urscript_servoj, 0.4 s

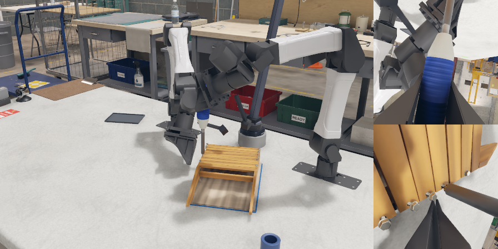R joints 48 -7 141 10 109 103, 310 -40 43, 61 20 -77, 66 41 63, 3. L joints 36 -6 104 36 42 -34, 292 -2 224, -4 -88 -47, 100 -4 -2, 37. Camera 1151 657 618, -71 -59 -38, -64 77 -2
servoj([0.8422, -0.1184, 2.4635, 0.1695, 1.8941, 1.8047]) # right
rq_move(246) # right
servoj([0.6233, -0.1119, 1.8187, 0.6316, 0.7343, -0.6002]) # left
rq_move(129) # left

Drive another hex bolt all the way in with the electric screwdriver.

servoj([0.6233, -0.1119, 1.8187, 0.6316, 0.7343, -0.6027]) # left
rq_move(163) # left
